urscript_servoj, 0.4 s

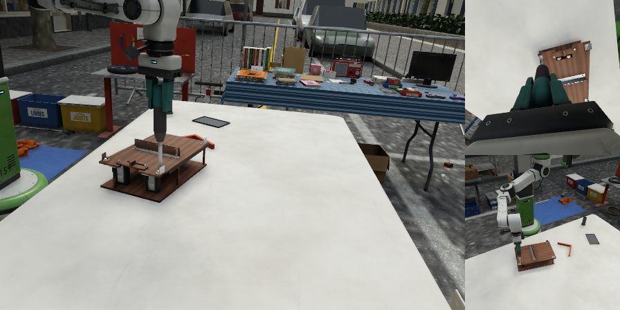R joints 77 78 -87 58 -102 87 89, 770 -422 1023, 0 0 -100, -95 30 0, 32. Torso joints 547. Base. Camera 1051 -1332 1266, -9 93 -36, 99 13 7
servoj([1.3391, 1.3663, -1.5176, 1.0193, -1.7758, 1.5099, 1.5590])
rq_move(167)
set_torso([0.547])
set_base([0.000, 0.000, 0.0000])

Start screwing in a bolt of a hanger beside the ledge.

servoj([1.3392, 1.3656, -1.5172, 1.0187, -1.7750, 1.5093, 1.5581])
rq_move(255)
